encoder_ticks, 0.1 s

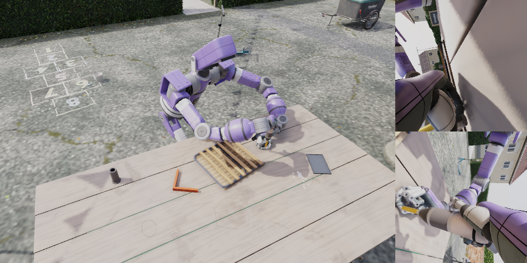R joints 100 14 -43 68 101 -76 -117, 621 73 199, 50 63 -59, -76 65 4, 0, tips 72 92 78, 21 34 81, 4 36 71, -12 43 47. L joints 98 44 -90 74 -25 55 5, 562 69 5, 54 -71 -45, 80 60 0, 0, tips 18 -42 106, 19 -53 107, 7 -45 63, -10 -43 56. Torso joints 320. Base. Camera 1062 -961 1063, -55 53 -64, 70 72 -1
3184,2204,1559,2821,3199,1181,714,0,72,92,78,21,34,81,4,36,71,-12,43,47,3164,2544,1025,2894,1761,2677,2102,0,18,-42,106,19,-53,107,7,-45,63,-10,-43,56,320,0,0,2048

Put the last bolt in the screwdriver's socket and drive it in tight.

3198,2210,1565,2811,3207,1165,716,0,65,95,81,21,32,74,5,37,64,-13,45,46,3170,2570,1025,2925,1759,2675,2111,0,18,-41,106,19,-54,107,7,-44,70,-10,-42,61,320,0,0,2048
